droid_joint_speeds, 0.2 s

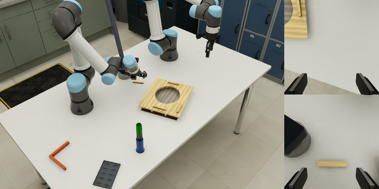R joints 38 -2 146 146 55 -86, 147 -10 77, -32 47 -82, 82 57 0, 85. L joints -6 -11 113 102 90 -164, 477 331 260, 1 0 -100, -37 93 -1, 85. Camera 1286 -1002 1202, -56 51 -65, 69 72 -3

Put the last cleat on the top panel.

[0.04, 0.23, 0.06, 0.32, -0.02, 0.06, 0.00, 0.00, 0.00, 0.00, 0.00, 0.00, 0.00, 0.00]
